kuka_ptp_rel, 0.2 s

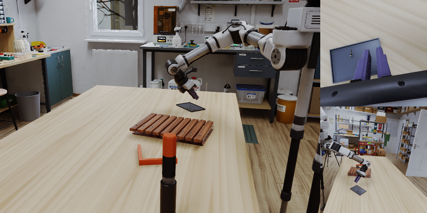R joints 69 104 -121 91 -90 99 159, 593 -361 78, -53 -39 -75, -61 79 2, 12. Torso joints 631. Base. Camera 547 1205 494, 14 -95 -29, -99 -15 1

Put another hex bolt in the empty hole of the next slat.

PTP_REL {A1 -7.75, A2 -5.12, A3 -5.05, A4 -14.82, A5 -1.58, A6 3.89, A7 -3.12}
